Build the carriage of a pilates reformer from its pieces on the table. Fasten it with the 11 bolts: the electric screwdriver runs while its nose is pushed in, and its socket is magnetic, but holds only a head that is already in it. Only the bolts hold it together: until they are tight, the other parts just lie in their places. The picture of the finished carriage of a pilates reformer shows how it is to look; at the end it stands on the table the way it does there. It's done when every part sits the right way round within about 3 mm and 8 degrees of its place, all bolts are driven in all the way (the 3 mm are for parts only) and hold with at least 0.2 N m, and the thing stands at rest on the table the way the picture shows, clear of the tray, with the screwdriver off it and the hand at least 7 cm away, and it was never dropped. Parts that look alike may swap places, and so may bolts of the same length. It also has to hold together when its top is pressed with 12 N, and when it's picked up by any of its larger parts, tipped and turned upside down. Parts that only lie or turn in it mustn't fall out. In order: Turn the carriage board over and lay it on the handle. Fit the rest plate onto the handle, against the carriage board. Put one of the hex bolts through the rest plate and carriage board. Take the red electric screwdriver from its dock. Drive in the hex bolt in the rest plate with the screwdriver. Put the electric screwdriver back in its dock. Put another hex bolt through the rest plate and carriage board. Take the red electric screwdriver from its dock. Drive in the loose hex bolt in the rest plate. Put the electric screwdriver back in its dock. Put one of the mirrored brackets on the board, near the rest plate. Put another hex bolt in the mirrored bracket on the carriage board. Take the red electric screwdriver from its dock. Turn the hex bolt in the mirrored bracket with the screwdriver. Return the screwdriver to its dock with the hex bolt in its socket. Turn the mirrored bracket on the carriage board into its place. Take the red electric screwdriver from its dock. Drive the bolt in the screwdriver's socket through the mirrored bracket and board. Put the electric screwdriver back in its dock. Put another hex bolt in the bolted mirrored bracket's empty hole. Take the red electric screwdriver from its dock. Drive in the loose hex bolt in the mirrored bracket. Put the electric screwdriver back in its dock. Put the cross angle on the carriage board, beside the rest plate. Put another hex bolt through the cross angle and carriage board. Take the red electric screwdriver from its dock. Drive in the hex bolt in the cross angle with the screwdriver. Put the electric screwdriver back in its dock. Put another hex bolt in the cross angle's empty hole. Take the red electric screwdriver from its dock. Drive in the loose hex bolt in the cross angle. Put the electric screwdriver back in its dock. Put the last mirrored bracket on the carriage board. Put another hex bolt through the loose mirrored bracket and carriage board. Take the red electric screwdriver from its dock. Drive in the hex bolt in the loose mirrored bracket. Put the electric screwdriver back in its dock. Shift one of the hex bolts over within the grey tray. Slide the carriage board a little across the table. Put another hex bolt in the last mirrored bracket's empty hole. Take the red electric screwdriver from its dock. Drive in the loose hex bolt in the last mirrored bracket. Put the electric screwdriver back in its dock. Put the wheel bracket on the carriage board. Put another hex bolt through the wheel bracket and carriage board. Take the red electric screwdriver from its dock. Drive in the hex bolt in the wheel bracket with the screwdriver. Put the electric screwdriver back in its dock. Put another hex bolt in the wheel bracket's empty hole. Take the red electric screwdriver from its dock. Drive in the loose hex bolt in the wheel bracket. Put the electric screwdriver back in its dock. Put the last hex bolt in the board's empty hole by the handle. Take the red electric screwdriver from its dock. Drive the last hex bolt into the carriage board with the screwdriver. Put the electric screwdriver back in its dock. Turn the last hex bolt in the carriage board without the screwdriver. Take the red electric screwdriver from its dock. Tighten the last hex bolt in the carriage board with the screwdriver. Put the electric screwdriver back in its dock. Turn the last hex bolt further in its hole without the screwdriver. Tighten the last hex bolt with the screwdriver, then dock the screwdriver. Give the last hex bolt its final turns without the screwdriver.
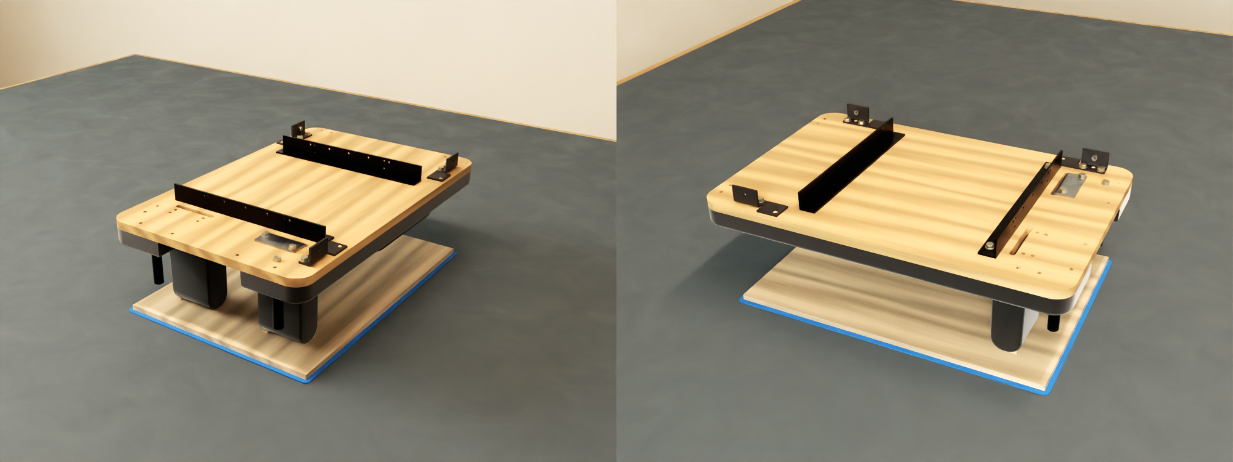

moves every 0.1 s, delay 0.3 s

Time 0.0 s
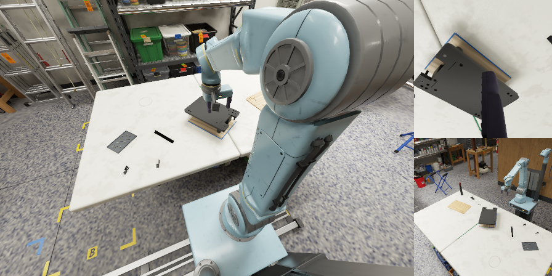C552 R506592358500600500406500467072e531514285

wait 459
R503502504502503501500
R506505510505506504500
R510508519509510507500
R513511527512514509500
R518514536514517513500
R522515542516520517500
R523514539515519517500
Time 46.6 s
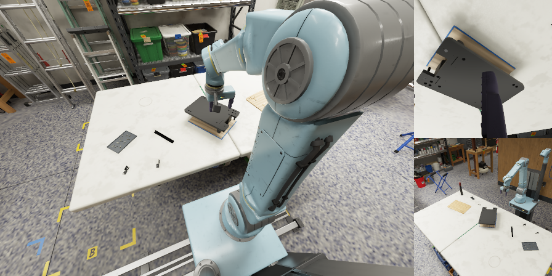C552 R508594362495600508403497475072e532514285

R520512530512516514500
R517510525510513513500
R515510524509512513500
R515509524509511513500
R514508522508510513500
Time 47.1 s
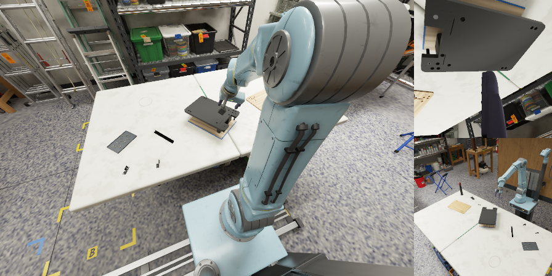C552 R519601381476590537404473504072e533515292

R513507522508510514500
R513507523507510515500
R514508525507510517500
R515508528508510518500
R517508531509510520500e520515533
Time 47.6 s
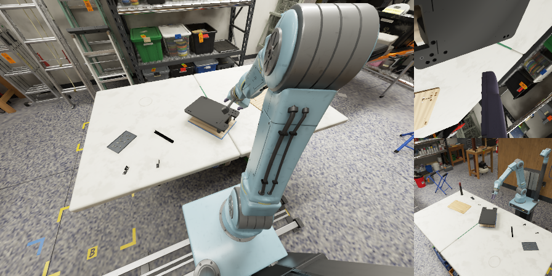C552 R527606394465575556416449516072e537518302

R522509537510511526500
R526510540510511529500
R525512536509509528500
R521511530508506524500
R515508523506504519500
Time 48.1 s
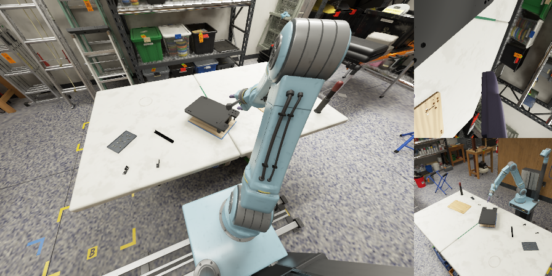C552 R536611410454550573445419520072e547525319

R509504515504502513500
R504501506
hold
hold
hold
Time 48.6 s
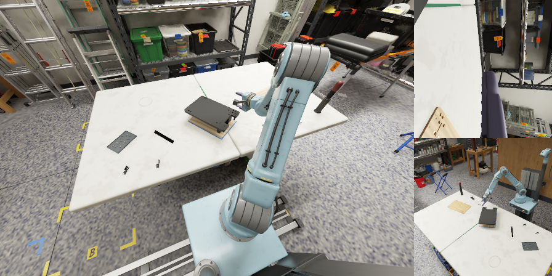C552 R546616425448520583483402513072e560539336

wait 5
B500498500
B500491500
B500482500
B500473501
B500466501
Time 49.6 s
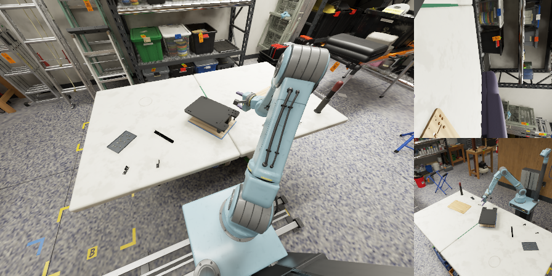C552 R547616425448519583483402512072e560540337

B500459501
B500453500
B500446501
B500441501
B500438501
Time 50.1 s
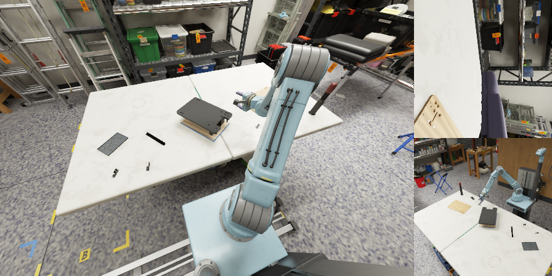C552 R547616425448519583483402512072e560540337

B500436501
B500434501
B500433501
B499434501
B499436501
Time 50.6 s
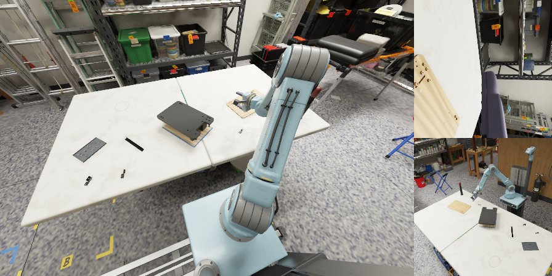C552 R547616425448519583483402512072e560540337

B500438501
B500442501
B500448501
B499454501
B499461501
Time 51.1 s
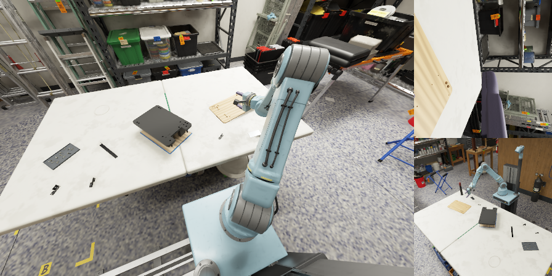C552 R547616425448519583484402513072e560540337

B500468501
B500476501
B500485500
B500494500
R499500500
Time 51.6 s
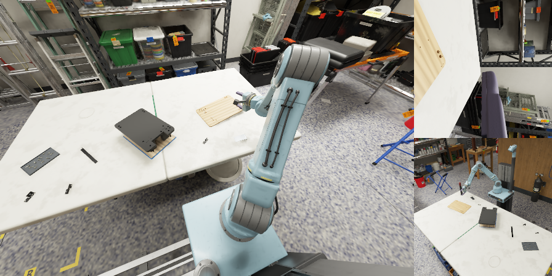C552 R547616425448519583483402513072e560540337

hold
hold
hold
hold
hold
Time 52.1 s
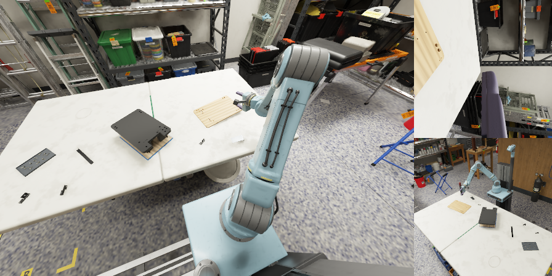C552 R547616425448519583483402512072e560540337

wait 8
R500505500
R501512500
R502522501
R502531502500501500500
R502537501
R501538499500501500500
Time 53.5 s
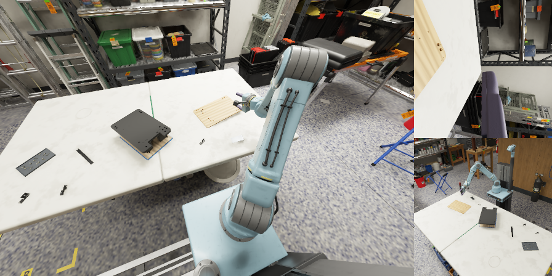C552 R547618425448519583483402513072e561541338

R499532500
R497525503
R497517504
R498512503
R498507501
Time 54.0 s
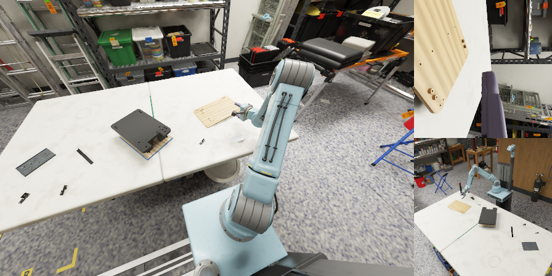C552 R547637425449519584483402513072e565553348

R499505501
hold
hold
hold
hold
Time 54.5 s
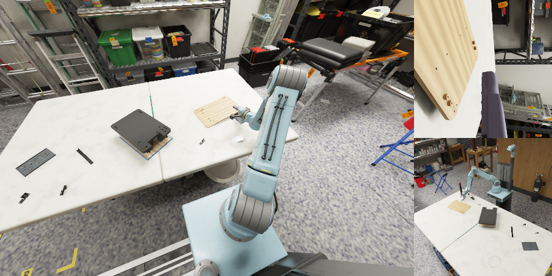C552 R546643427449519584484402513072e565558352

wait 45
R499501501
R498502502
R497503502
R497503502
R497502503
R497502503
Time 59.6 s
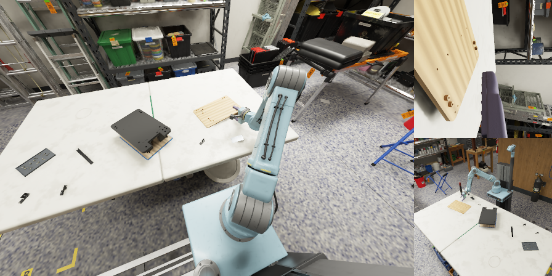C552 R546643427449519584483402513072e565559353

R497503502
R497503502
R498503502
R499504501
R499503501
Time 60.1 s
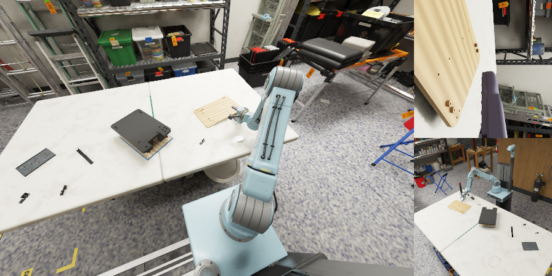C552 R544645429449519584483402513072e564560354

R499502501
hold
R501501500
R501501500
hold
